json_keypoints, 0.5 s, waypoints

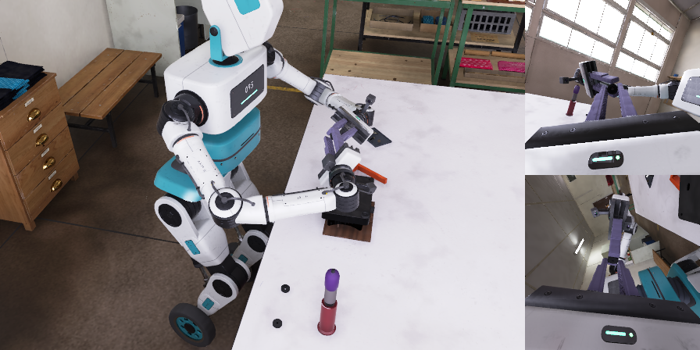R 429 -14 1065, -51 86 5, -46 -22 -86, 24. L 432 9 1057, -3 -96 26, -89 15 44, 24. Base. Camera 853 -1211 1883, -38 70 -61, 88 48 0
{"right": {"points": [490.2, -117.4, 1058.9, 439.5, -9.2, 1083.8, 419.1, -19.1, 1045.6]}, "left": {"points": [436.0, 124.9, 1025.5, 412.6, 12.5, 1067.0, 452.0, 5.9, 1047.6]}, "base": [0.0, 0.0, 0.000]}

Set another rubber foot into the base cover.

{"right": {"points": [490.4, -118.1, 1059.4, 443.2, -8.2, 1090.7, 416.0, -21.4, 1039.6]}, "left": {"points": [435.9, 126.0, 1024.7, 414.4, 13.3, 1065.4, 450.4, 7.4, 1047.7]}}
